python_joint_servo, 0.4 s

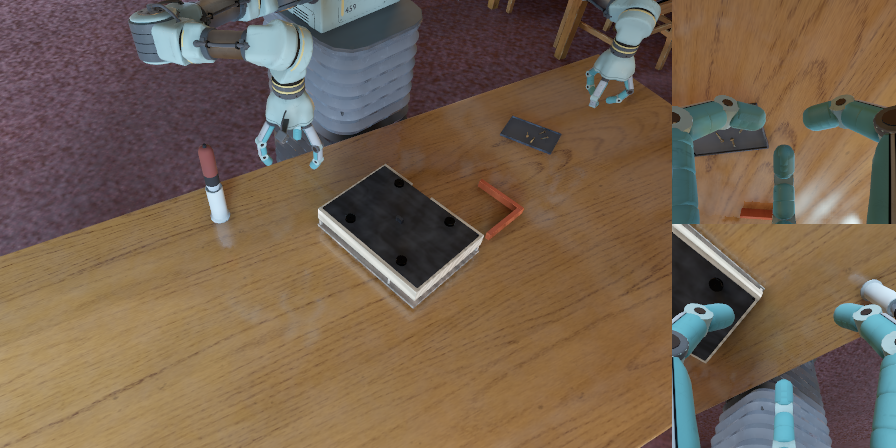R joints 120 75 -107 108 -122 123 -25, 402 -437 260, 0 0 -100, -96 -27 0, 89, tips 0 -53 148, 46 26 148, -46 26 148. L joints 85 42 -88 54 -125 105 19, 614 405 118, 0 0 -100, 77 64 0, 34, tips 0 25 133, 21 -12 133, -22 -13 133. Torso joints 331. Base. Camera 1080 -875 1002, -49 40 -77, 62 78 1
right.servo_j([2.090, 1.308, -1.861, 1.891, -2.121, 2.141, -0.434])
right.gripper.move(0.089)
right.move_thumb(0.000, -0.053, 0.148)
right.move_index(0.046, 0.026, 0.148)
right.move_middle(-0.046, 0.026, 0.148)
left.servo_j([1.491, 0.726, -1.539, 0.945, -2.183, 1.832, 0.340])
left.gripper.move(0.034)
left.move_thumb(0.000, 0.025, 0.133)
left.move_index(0.021, -0.012, 0.133)
left.move_middle(-0.022, -0.013, 0.133)
torso.move(0.331)
base.move(0.000, 0.000, 0.000)

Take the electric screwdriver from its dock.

right.servo_j([2.090, 1.308, -1.861, 1.891, -2.121, 2.142, -0.436])
right.gripper.move(0.142)
right.move_thumb(0.000, -0.082, 0.147)
right.move_index(0.071, 0.041, 0.147)
right.move_middle(-0.072, 0.041, 0.147)
left.servo_j([1.491, 0.725, -1.539, 0.943, -2.182, 1.833, 0.338])
left.move_index(0.022, -0.012, 0.132)
